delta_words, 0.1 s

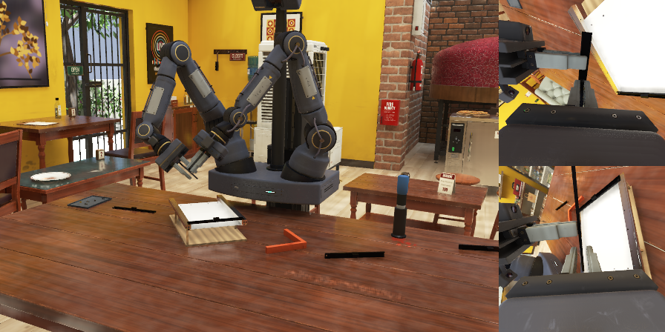R -193 358 1605, 73 54 -42, -67 71 -24, 18. L -185 331 1566, -63 73 -26, 76 51 -41, 7. Base. Camera 535, 0 20 98, 100 -2 0

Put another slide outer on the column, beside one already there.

R left 10 up 7 away 6 L right 0 tipaway 0 close 7 B500500500
